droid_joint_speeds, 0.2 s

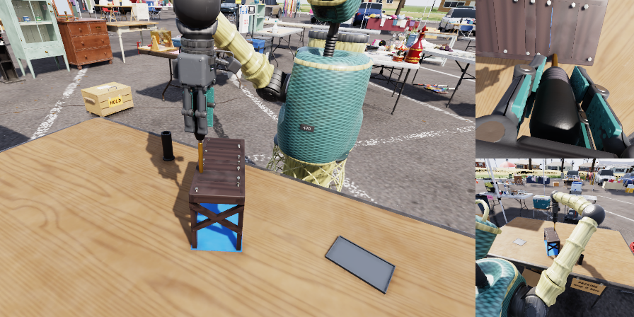R joints 137 27 53 81 -48 -87 116, 799 -143 326, 0 -1 -100, 97 24 0, 33. Torso joints 435. Base. Camera 1244 162 564, -77 -36 -53, -45 89 5

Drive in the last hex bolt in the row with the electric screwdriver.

[0.03, -0.01, 0.00, -0.04, 0.03, -0.04, -0.02, 0.79, 0.000, 0.000, 0.000, 0.00]
